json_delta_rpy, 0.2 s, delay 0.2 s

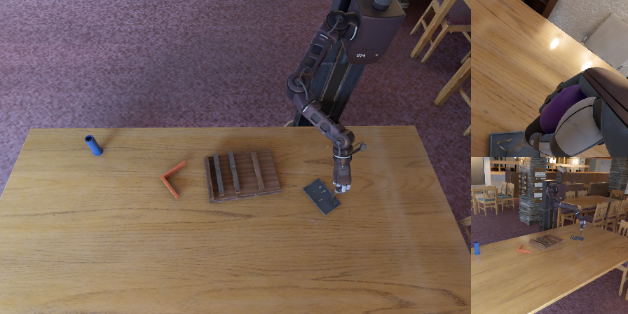R 633 -164 155, 1 15 -99, 100 -8 0, 22, tips 13 22 104, 19 55 105, 5 58 104, -8 36 47, -18 35 43. Base. Camera 1120 -623 1180, -52 4 -85, 4 100 2

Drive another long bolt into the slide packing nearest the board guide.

{"arm": {"position": {"x": -3.2, "y": 8.5, "z": 0.1}, "rotation": {"roll": 0.0, "pitch": 0.0, "yaw": -5.2}, "grip": 0.09}}
